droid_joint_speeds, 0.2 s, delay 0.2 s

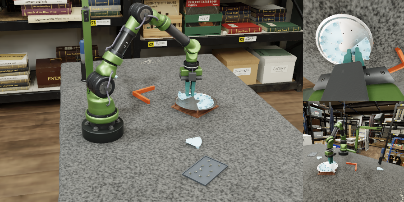R joints -22 31 -2 98 -15 59 100, 415 154 836, 0 0 -100, -99 11 0, 13. Camera -90 -1337 1534, 19 88 -43, 98 -21 1

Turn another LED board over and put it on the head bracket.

[0.00, 0.00, 0.00, 0.01, 0.01, -0.02, 0.01, 0.89]
